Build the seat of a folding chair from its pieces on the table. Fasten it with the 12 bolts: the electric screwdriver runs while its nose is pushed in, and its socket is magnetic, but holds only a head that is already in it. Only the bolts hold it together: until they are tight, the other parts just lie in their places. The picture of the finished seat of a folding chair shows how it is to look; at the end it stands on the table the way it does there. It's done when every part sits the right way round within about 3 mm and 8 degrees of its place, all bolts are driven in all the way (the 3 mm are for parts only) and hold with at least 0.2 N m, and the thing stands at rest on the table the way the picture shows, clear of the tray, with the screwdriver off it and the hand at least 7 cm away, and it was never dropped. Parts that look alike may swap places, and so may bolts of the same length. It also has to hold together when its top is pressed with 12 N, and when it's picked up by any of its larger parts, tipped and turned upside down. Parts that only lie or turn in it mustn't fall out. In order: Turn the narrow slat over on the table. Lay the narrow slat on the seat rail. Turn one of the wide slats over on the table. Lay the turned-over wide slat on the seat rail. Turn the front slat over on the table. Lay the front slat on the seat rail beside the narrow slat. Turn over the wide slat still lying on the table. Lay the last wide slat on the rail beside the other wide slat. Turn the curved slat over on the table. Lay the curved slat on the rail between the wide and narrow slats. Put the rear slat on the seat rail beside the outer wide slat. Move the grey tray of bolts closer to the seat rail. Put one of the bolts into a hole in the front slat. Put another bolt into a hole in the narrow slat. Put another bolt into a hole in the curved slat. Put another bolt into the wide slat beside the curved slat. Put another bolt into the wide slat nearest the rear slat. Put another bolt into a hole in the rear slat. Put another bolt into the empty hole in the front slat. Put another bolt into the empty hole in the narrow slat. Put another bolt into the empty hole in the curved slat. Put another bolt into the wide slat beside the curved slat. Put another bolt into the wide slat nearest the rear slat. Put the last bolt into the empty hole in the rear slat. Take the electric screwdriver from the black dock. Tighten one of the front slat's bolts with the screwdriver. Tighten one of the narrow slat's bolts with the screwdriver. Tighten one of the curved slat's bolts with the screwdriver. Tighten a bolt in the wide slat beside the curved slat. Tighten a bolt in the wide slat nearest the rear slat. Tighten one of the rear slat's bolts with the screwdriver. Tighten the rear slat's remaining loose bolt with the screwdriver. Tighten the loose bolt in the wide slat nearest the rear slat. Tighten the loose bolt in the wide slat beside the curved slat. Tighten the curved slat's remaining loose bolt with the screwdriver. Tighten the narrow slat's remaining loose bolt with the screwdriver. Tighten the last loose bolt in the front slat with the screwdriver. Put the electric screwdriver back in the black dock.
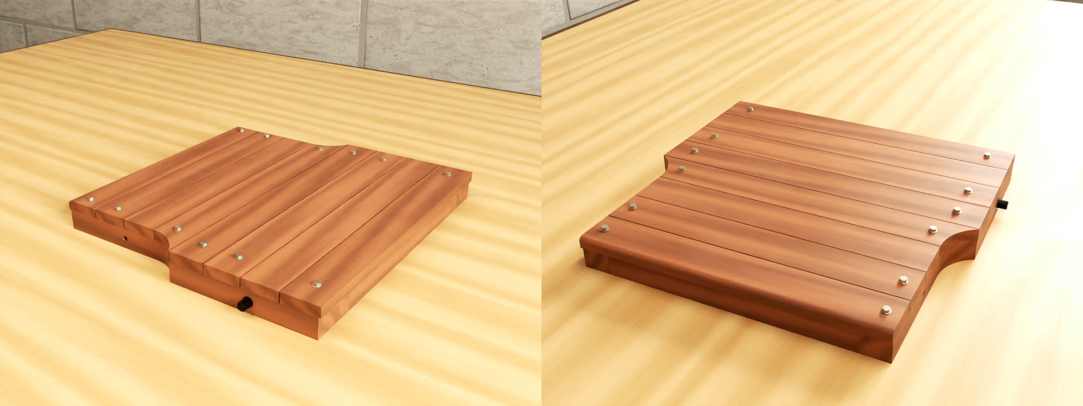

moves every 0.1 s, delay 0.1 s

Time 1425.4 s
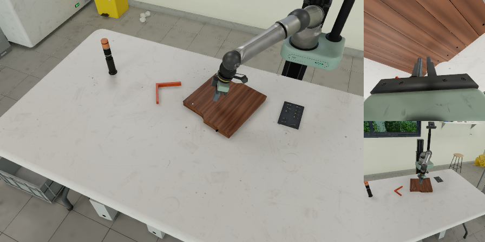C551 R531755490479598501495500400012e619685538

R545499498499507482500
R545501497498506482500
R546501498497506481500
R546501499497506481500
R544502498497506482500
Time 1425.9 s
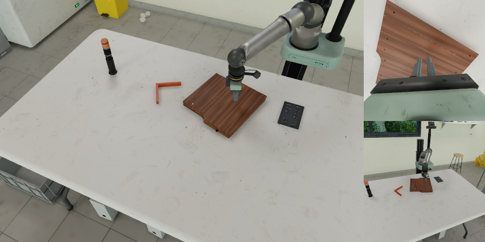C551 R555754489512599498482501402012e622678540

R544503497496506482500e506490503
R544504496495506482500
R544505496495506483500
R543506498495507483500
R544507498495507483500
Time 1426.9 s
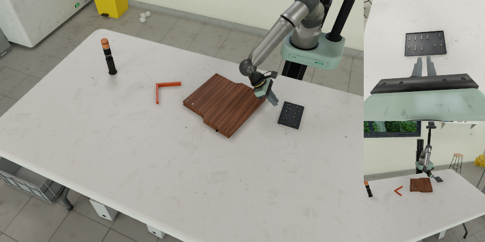C551 R601762487564573474461501408012e625668546

R513506498498502494500e500503497
hold
R501500500
hold
R500500500
hold
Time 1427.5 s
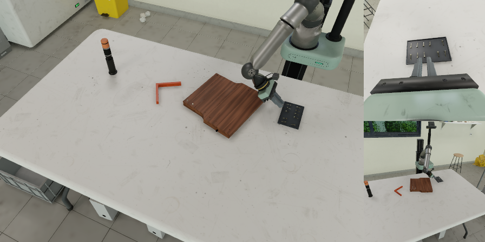C551 R608764486570565469458501409012e625669545

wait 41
R501500500
R505505497
R511511494500501500500
R513513494
R511511495
R509510496
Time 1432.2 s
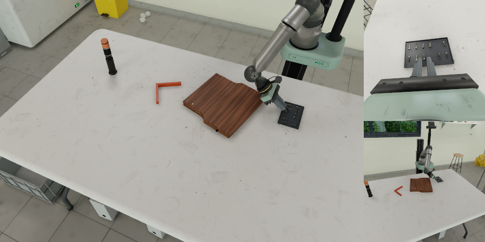C551 R612768484569565468457502410012e626670544

R508508496
R505504498
hold
R500502500
R500502500500500500488
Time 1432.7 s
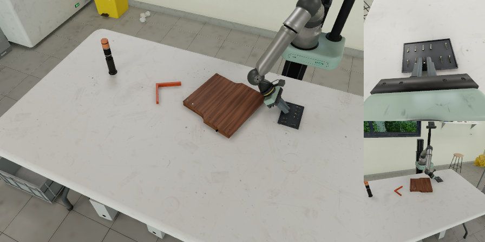C551 R616771483569565468457501410012e627671543

hold
hold
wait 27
R500498501
R499493501
R493488501501499503500
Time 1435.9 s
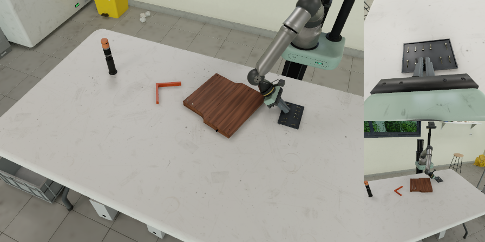C551 R616771483569564468457501410006e627670543

R484487501503498507500
R473485500505496511500
R464485500506494514500
R461486500507493516500
R460487499506494517500
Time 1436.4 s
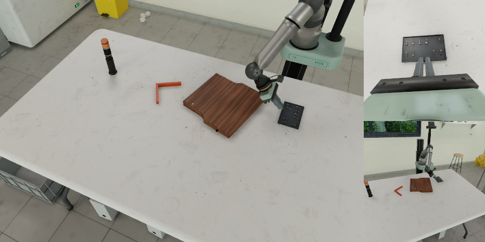C551 R604763483560576476463501407006e629668544

R460488498506494517500
R459490499506494517500
R459492499505493517500e502511491
R459493500504493518500
R459494499504494518500
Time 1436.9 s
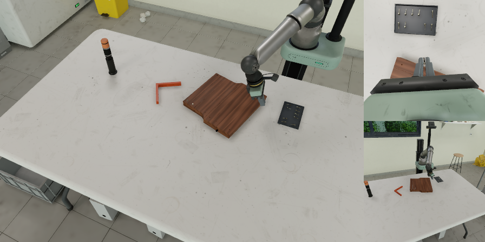C551 R581757482535593492474501403006e629672540

R458494498504494518500
R457496498503494518500
R457497498503494518500
R457498499503493518500
R458499498502493518500
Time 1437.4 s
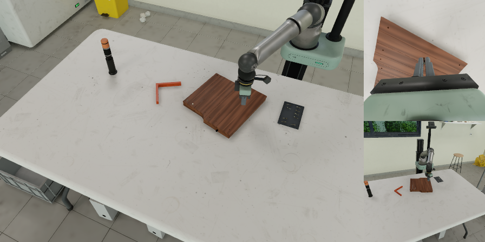C551 R558754481502600501486501401006e627679537

R458500499501494518500
R458502498501494518500
R458506498500494518500
R458508498500493518500
R459510498500493518500
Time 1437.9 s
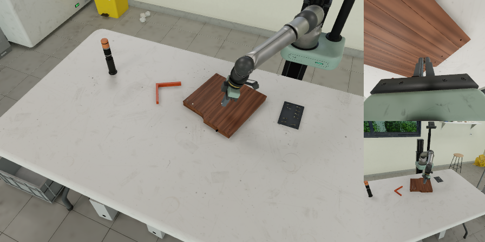C551 R537753480472596502497501400006e625685534

R462512497499494517500
R473514498499496513500
R486515499
R495510500500499502500
R498505501500500501500
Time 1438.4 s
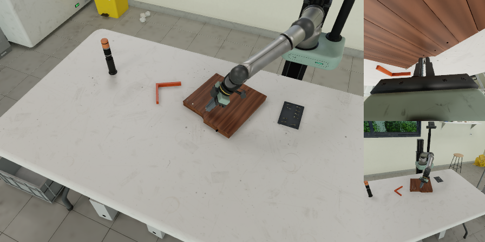C551 R519760478447584497507501400006e623693532

hold
hold
hold
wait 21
R500500500499500500500
R500501500496500500500
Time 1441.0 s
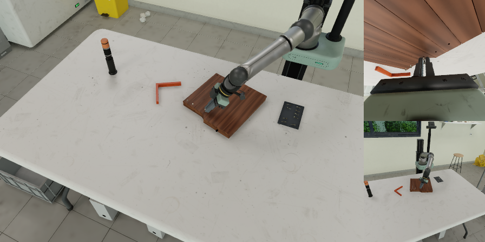C551 R518761478446584497507501400006e623693531

R500502501495500500500
R500502501
R500502500
R499501500500500499500
hold
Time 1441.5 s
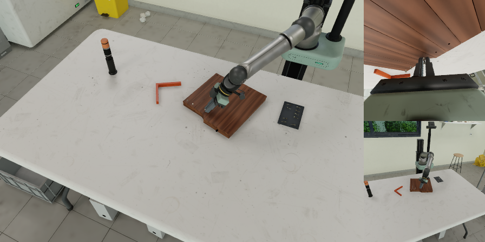C551 R518762478446584493507496400006e624691532

R499501500
hold
R500502500
R500502500
R500503500
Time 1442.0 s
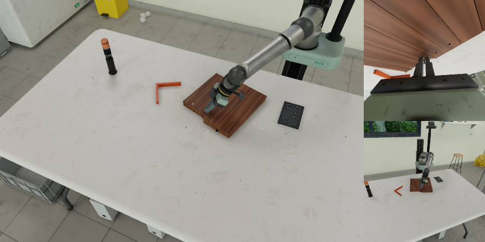C551 R518763479447584493507496400006e623692532

R500503500
hold
hold
hold
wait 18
R500500500500500500514
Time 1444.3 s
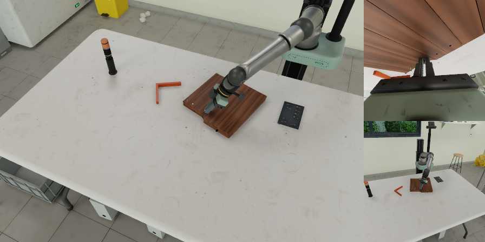C551 R518764479447584493507496400006e623692532

R500500500500500500506
hold
hold
hold
hold
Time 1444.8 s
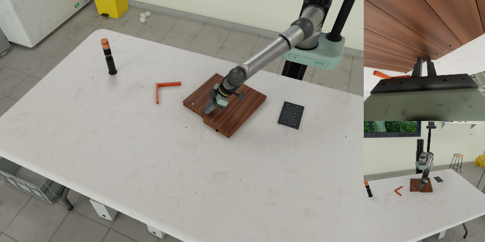C551 R518764479447584493507496400012e623692532

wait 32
R500498500
R501494500
R505490501500500499500
R513489503501502495500
R522489505502504490500
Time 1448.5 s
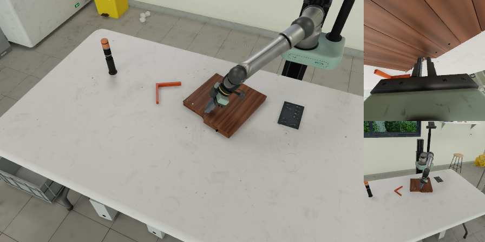C551 R519761479447584493507496400012e624690532

R530490506503505486500e505491502
R536490506503506484500
R539492506502506483500
R539493506501506482500
R539495506500506482500
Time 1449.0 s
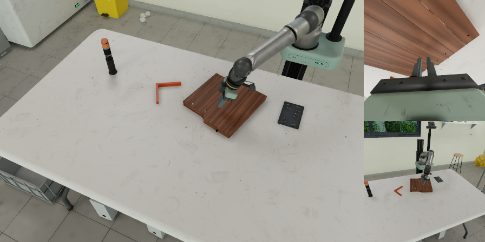C551 R533757482466594500498499400012e626684534

R539497505499507482500
R540498505498507482500
R540499505498507482500
R541500505497507482500
R541501505496506482500
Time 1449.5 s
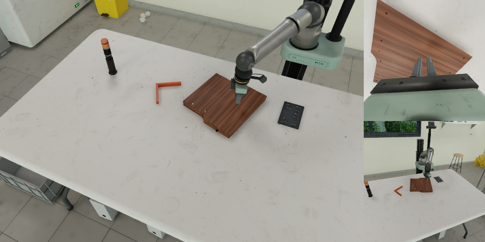C551 R554754485498600501486500401012e628676538

R539502504496506482500
R538503504496507482500
R539505505496507482500
R540505505495506483500
R539507504495506483500e503491507
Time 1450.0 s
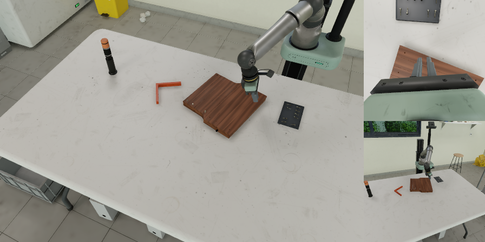C551 R579756488533594491472501404012e628669543

R538507504494507483500
R537509504494507484500
R536509505493506484500
R536511504493506484500
R531511504494506486500
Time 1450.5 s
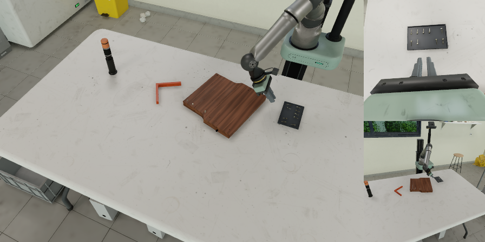C551 R600761491558578476461500408012e628664547

R523509502496504490500
R514506501497503493500
R506503501
hold
hold
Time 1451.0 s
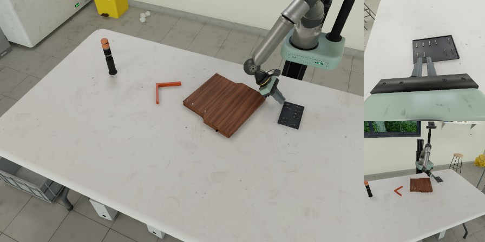C551 R611765492568565466454501411012e626664549

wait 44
R501500500
R506504497
R512509494
R513512494
R510511494
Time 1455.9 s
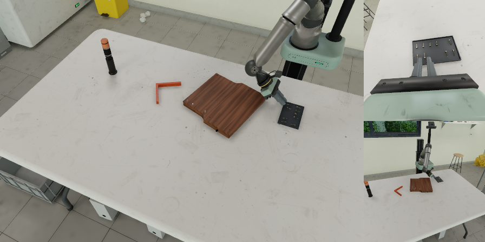C551 R614767491568565466454501411012e627665548

R509509495
R508507496
R505504498
hold
hold
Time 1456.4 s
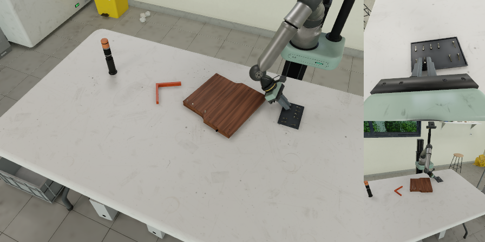C551 R618771488568565466454501411012e628666546

R500501500500500500488
hold
hold
hold
hold
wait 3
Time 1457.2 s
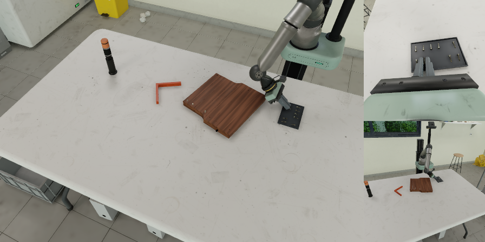C551 R618771488568564466454501411006e628666546

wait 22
R500498500
R500494500
R496489499501499502500
R487487498503498505500
R477485497505496510500
R468483496506495514500e510498496
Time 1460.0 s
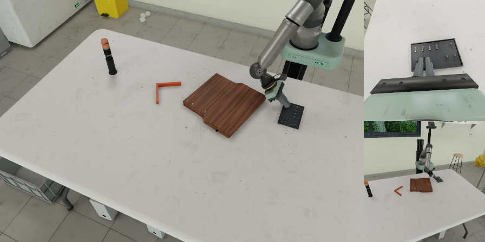C551 R616767488566568468456501410006e629664547

R462484494507494516500
R461488493507494516500
R460490493506494516500
R459491493506494517500
R458492493506493517500
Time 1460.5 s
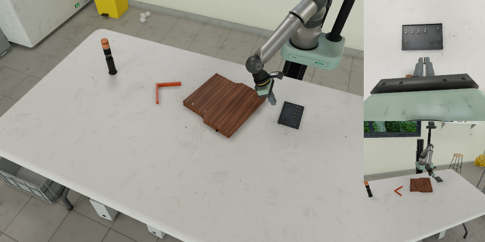C551 R595759485547587483466501406006e632666544

R459493493505493517500
R459494493505494518500
R459495492504494518500
R459496492504494517500
R459497493504494517500
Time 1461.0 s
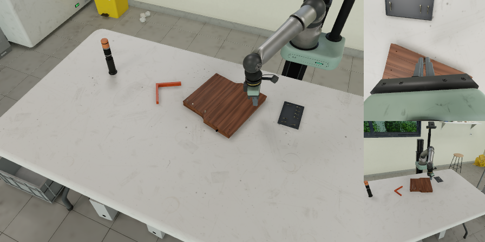C551 R572755480517598497477501403006e630674538

R459499493503493518500
R459500493502493518500
R459501493502494518500
R459501493502494519500
R460503493501493519500
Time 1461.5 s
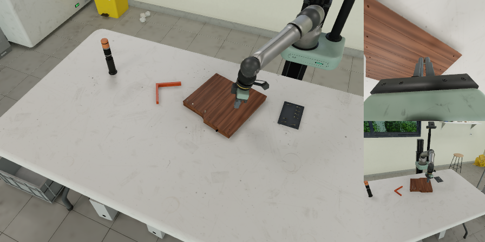C551 R549754476484599502489501401006e627684534

R460505493501493518500
R460507492500494518500
R461509491500494518500
R470510493500495514500
R483513496499497508500
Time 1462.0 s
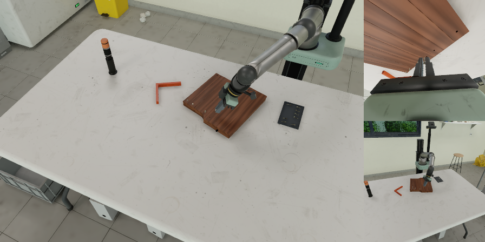C551 R528756472452588500501501400006e625693531

R493511499
R499506500500500501500
hold
hold
hold
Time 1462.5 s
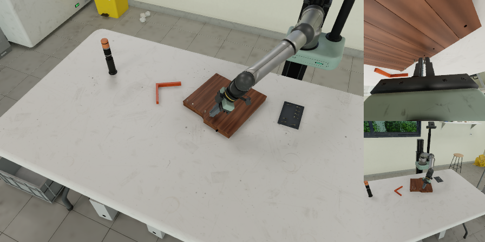C551 R523760471446584499504501400006e624697529

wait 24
R500501500
R500503500
R501504500
R501504500
R500503500e503503498
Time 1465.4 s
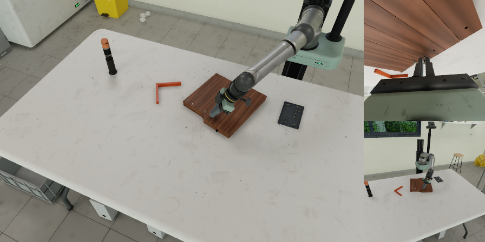C551 R523761471446584499504501400006e624697529

hold
R499501500
R499501501
R499502501
R500502500
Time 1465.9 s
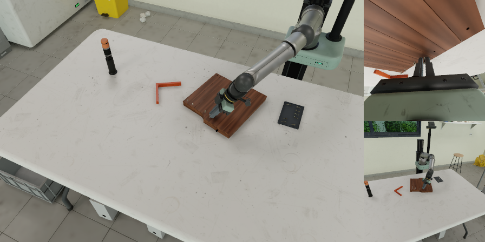C551 R523762471446584499504501400006e625698529

R500503500
R500503500
R500502501
R500501501
hold
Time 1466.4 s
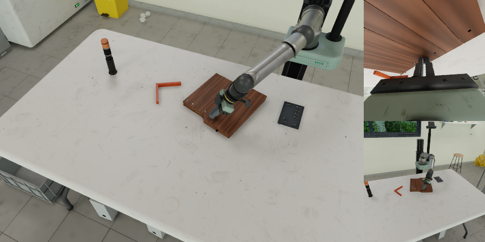C551 R523764471446584498504501400006e625699529

hold
hold
hold
hold
hold
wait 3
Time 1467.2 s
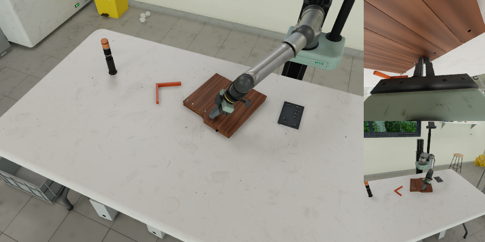C551 R523764471446584498504500400006e625699529

hold
hold
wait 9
R500500500500500500514
R500500500500500500506
hold
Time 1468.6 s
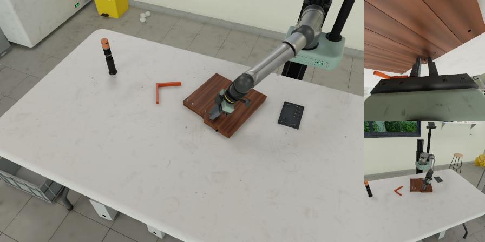C551 R523764471446584498504500400018e625699529

hold
hold
hold
hold
hold
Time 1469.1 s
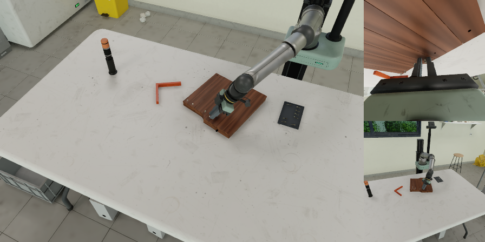C551 R523764471446584498504500400012e625699529

hold
hold
hold
hold
hold
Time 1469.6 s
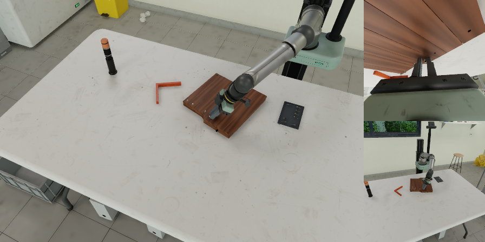C551 R523764471446584498504500400012e625699529

hold
hold
hold
hold
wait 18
R500497500
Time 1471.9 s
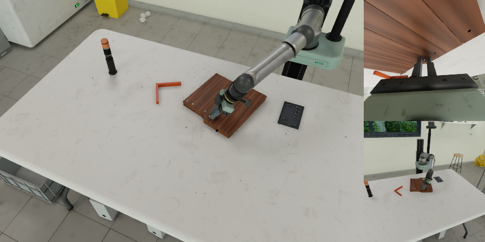C551 R523764471446584498504500400012e625699529

R500493500
R505490501500501498500
R514489503500502493500
R526489504500504488500
R536489505500506485500
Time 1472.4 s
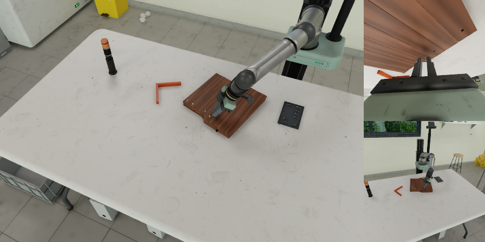C551 R527759472452588499502500400012e625695529

R541491505499507483500
R540492506499507483500
R539494506499507482500
R541496505498507482500
R540498505498507482500
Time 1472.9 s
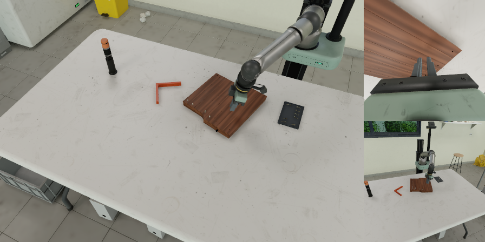C551 R549755475481598502489500401012e628685532

R541499506498507482500
R540500505497507482500
R541499503496507483500
R540501502496507483500e506487507
R541502503495507483500
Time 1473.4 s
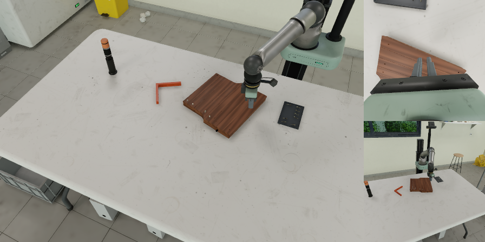C551 R571755478513599497476500403012e630676537

R540502504495507483500
R540502503495507483500
R539505503494507483500
R539507505494506483500
R538507505493506484500
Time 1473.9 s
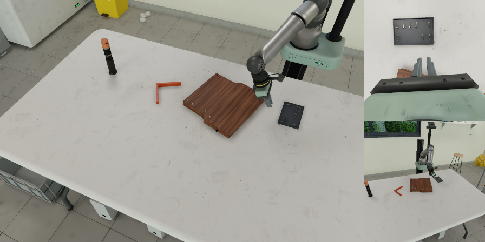C551 R593757480542589483463500407012e633668542

R538509503493507484500
R537510503493507484500
R536513503492507485500e497497504
R531511504493505488500
R522509503495504491500
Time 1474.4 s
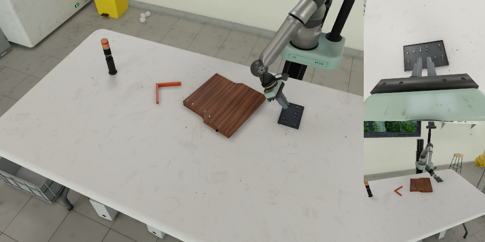C551 R614763482562570466451501413012e632663546

R512506501497502494500
hold
R501500500500500500500
hold
hold
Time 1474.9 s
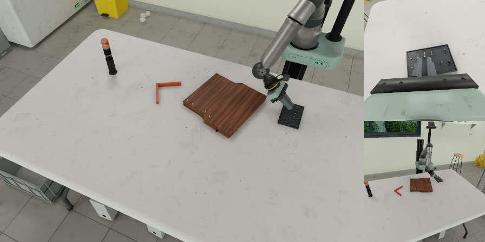C551 R619765483566564462449501414012e631664547

hold
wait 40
R504504497
R509509494
R511512493500499500500
R510510493
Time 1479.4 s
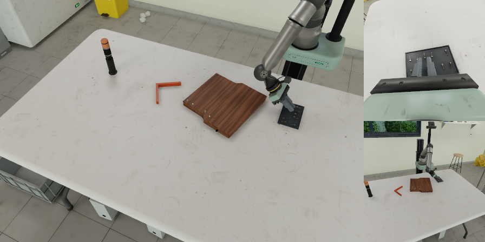C551 R621767481566565462450501414012e631664546

R508509494
R508508495
R505505497
R502502498
R500502500501500500488
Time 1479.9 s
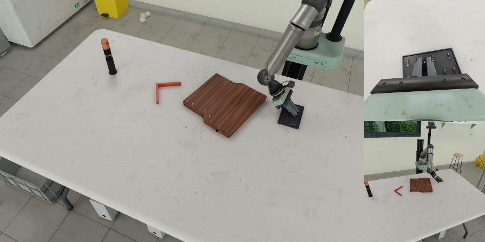C551 R625771479566565462450501413012e632667543

R500502500
R500502500500500500500
hold
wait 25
R500501500
R500498500
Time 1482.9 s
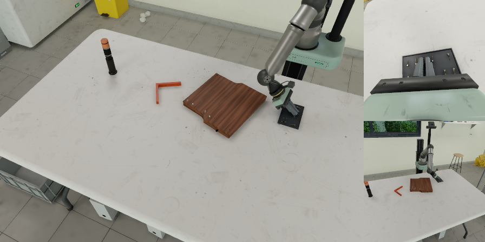C551 R625771478567564462450501413006e632667543

R500493500
R494488499502499503500
R485486498504497507500
R475485497506496511500
R466484497507495514500
